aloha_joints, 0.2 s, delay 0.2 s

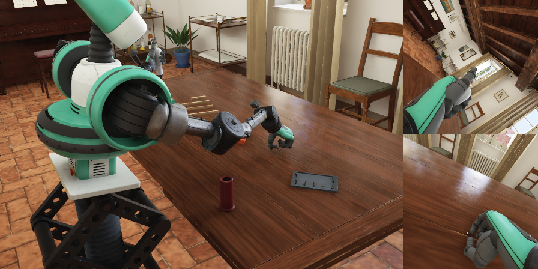R joints 67 -1 -59 39 30 -49 52, 695 22 7, 0 25 -97, 99 -11 -3, 2, tips 17 34 106, 18 59 108, 6 43 74, -10 40 66, -22 39 60. L joints 37 93 -57 86 123 48 68, 553 647 308, 95 -17 26, -15 -99 -9, 0, tips 68 -94 79, 21 -36 79, 5 -30 68, -11 -28 64, -27 -34 70. Torso joints 231. Base. Camera -230 -1033 706, 44 79 -41, 86 -50 -4
[0.646, 1.616, -0.998, 1.508, 2.155, 0.840, 1.194, 0.00, 0.068, -0.094, 0.079, 0.021, -0.036, 0.079, 0.005, -0.030, 0.068, -0.011, -0.028, 0.064, -0.027, -0.034, 0.070, 1.175, -0.022, -1.027, 0.674, 0.523, -0.858, 0.913, 0.02, 0.017, 0.034, 0.106, 0.018, 0.059, 0.108, 0.006, 0.043, 0.074, -0.010, 0.040, 0.066, -0.022, 0.039, 0.060, 0.231, 0.000, 0.000, 0.000]

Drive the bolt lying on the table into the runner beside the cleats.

[0.645, 1.608, -0.997, 1.501, 2.151, 0.836, 1.191, 0.00, 0.064, -0.095, 0.080, 0.022, -0.037, 0.073, 0.005, -0.032, 0.062, -0.012, -0.030, 0.060, -0.027, -0.035, 0.067, 1.173, -0.020, -1.027, 0.678, 0.522, -0.859, 0.915, 0.02, 0.017, 0.034, 0.106, 0.018, 0.060, 0.108, 0.006, 0.043, 0.074, -0.010, 0.040, 0.067, -0.021, 0.039, 0.059, 0.231, 0.000, 0.000, 0.000]
